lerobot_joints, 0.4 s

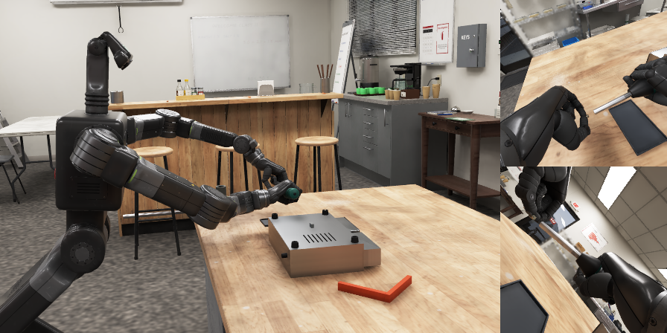R joints 63 -8 -85 57 -43 -57 88, 663 154 840, 85 -1 -53, 50 33 80, 0, tips 36 65 102, 19 34 73, 5 32 73, -9 28 70, -21 28 69. L joints 96 58 -106 81 97 -32 28, 613 308 837, 0 -38 -92, -100 0 0, 0, tips 18 -40 106, 19 -52 108, 7 -44 63, -10 -43 56, -22 -42 51. Torso joints 227. Base. Camera 179 -1571 1303, 17 97 -19, 98 -18 -4
{"right_j1.pos": 63.1, "right_j2.pos": -7.9, "right_j3.pos": -85.3, "right_j4.pos": 56.6, "right_j5.pos": -43.4, "right_j6.pos": -56.5, "right_j7.pos": 87.9, "right_grip.pos": 0, "right_thumb_x.pos": 36.4, "right_thumb_y.pos": 65.1, "right_thumb_z.pos": 102.0, "right_index_x.pos": 19.3, "right_index_y.pos": 34.1, "right_index_z.pos": 73.3, "right_middle_x.pos": 5.2, "right_middle_y.pos": 32.5, "right_middle_z.pos": 73.1, "right_ring_x.pos": -8.6, "right_ring_y.pos": 27.9, "right_ring_z.pos": 69.8, "right_little_x.pos": -20.5, "right_little_y.pos": 27.6, "right_little_z.pos": 69.0, "left_j1.pos": 95.9, "left_j2.pos": 57.6, "left_j3.pos": -106.3, "left_j4.pos": 81.3, "left_j5.pos": 97.0, "left_j6.pos": -31.8, "left_j7.pos": 27.6, "left_grip.pos": 0, "left_thumb_x.pos": 17.8, "left_thumb_y.pos": -39.8, "left_thumb_z.pos": 106.5, "left_index_x.pos": 19.0, "left_index_y.pos": -51.8, "left_index_z.pos": 108.4, "left_middle_x.pos": 6.9, "left_middle_y.pos": -44.5, "left_middle_z.pos": 62.7, "left_ring_x.pos": -9.9, "left_ring_y.pos": -42.9, "left_ring_z.pos": 56.2, "left_little_x.pos": -22.0, "left_little_y.pos": -41.5, "left_little_z.pos": 50.7, "t1.pos": 227.2, "forward.pos": 0.0, "left.pos": 0.0, "turn_left.pos": 0.0}

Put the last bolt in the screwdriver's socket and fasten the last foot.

{"right_j1.pos": 63.1, "right_j2.pos": -8.6, "right_j3.pos": -85.1, "right_j4.pos": 55.8, "right_j5.pos": -43.1, "right_j6.pos": -56.3, "right_j7.pos": 87.6, "right_grip.pos": 0, "right_thumb_x.pos": 33.9, "right_thumb_y.pos": 71.4, "right_thumb_z.pos": 98.7, "right_index_x.pos": 21.6, "right_index_y.pos": 45.0, "right_index_z.pos": 53.3, "right_middle_x.pos": 6.0, "right_middle_y.pos": 44.4, "right_middle_z.pos": 56.0, "right_ring_x.pos": -9.7, "right_ring_y.pos": 42.9, "right_ring_z.pos": 50.8, "right_little_x.pos": -21.5, "right_little_y.pos": 41.3, "right_little_z.pos": 46.8, "left_j1.pos": 96.0, "left_j2.pos": 57.6, "left_j3.pos": -106.4, "left_j4.pos": 81.3, "left_j5.pos": 97.0, "left_j6.pos": -31.8, "left_j7.pos": 27.7, "left_grip.pos": 0, "left_thumb_x.pos": 20.9, "left_thumb_y.pos": -59.5, "left_thumb_z.pos": 91.4, "left_index_x.pos": 23.0, "left_index_y.pos": -35.7, "left_index_z.pos": 97.3, "left_middle_x.pos": 6.8, "left_middle_y.pos": -44.5, "left_middle_z.pos": 62.6, "left_ring_x.pos": -9.6, "left_ring_y.pos": -42.1, "left_ring_z.pos": 56.8, "left_little_x.pos": -21.7, "left_little_y.pos": -41.5, "left_little_z.pos": 50.6, "t1.pos": 227.3, "forward.pos": -0.1, "left.pos": 0.2, "turn_left.pos": 0.0}
